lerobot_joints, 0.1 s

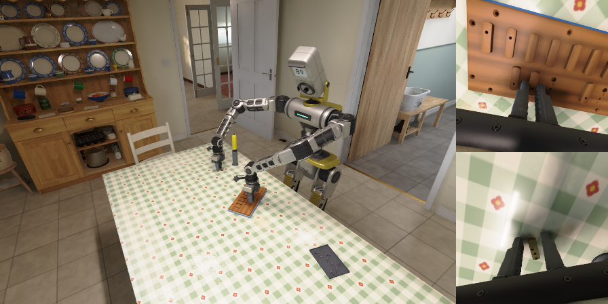R joints 81 59 -125 76 -84 47 75, 427 -429 13, 0 0 -100, -86 -52 0, 29. L joints 82 1 -123 65 -83 57 3, 467 3 36, -1 0 -100, -87 -49 1, 11. Torso joints 459. Base. Camera 1137 885 936, -46 -76 -47, -84 54 -5
{"right_j1.pos": 81.0, "right_j2.pos": 58.8, "right_j3.pos": -125.0, "right_j4.pos": 75.9, "right_j5.pos": -83.6, "right_j6.pos": 47.5, "right_j7.pos": 75.5, "right_grip.pos": 26, "left_j1.pos": 81.9, "left_j2.pos": 1.1, "left_j3.pos": -122.6, "left_j4.pos": 64.8, "left_j5.pos": -83.0, "left_j6.pos": 56.9, "left_j7.pos": 3.0, "left_grip.pos": 10, "t1.pos": 458.5, "forward.pos": 0.0, "left.pos": 0.0, "turn_left.pos": 0.0}

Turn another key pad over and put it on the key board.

{"right_j1.pos": 81.0, "right_j2.pos": 58.8, "right_j3.pos": -125.0, "right_j4.pos": 75.9, "right_j5.pos": -83.7, "right_j6.pos": 47.4, "right_j7.pos": 75.5, "right_grip.pos": 26, "left_j1.pos": 81.3, "left_j2.pos": 0.9, "left_j3.pos": -122.7, "left_j4.pos": 64.2, "left_j5.pos": -83.2, "left_j6.pos": 56.6, "left_j7.pos": 2.8, "left_grip.pos": 0, "t1.pos": 458.5, "forward.pos": -0.1, "left.pos": 0.0, "turn_left.pos": 0.0}
